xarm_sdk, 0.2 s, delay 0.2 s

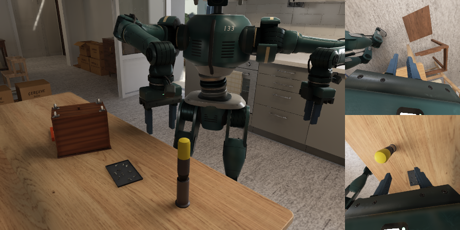R 571 -63 264, 0 -1 -100, 75 -67 1, 62. L 279 381 231, 0 0 -100, 89 46 0, 24. Base. Camera 1206 174 577, -88 -28 -38, -31 95 1
right.set_servo_cartesian([571.4, -62.6, 264.3, 179.6, 0.5, 48.3])
right.set_gripper_position(479)
left.set_servo_cartesian([278.8, 381.0, 231.2, -179.9, 0.0, 117.3])
left.set_gripper_position(187)
base.move(0.0, 0.0, 0.0)

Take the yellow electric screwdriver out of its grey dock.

right.set_servo_cartesian([565.2, -2.8, 262.8, 179.8, 0.2, 45.9])
base.move(-0.1, -0.1, 0.0)
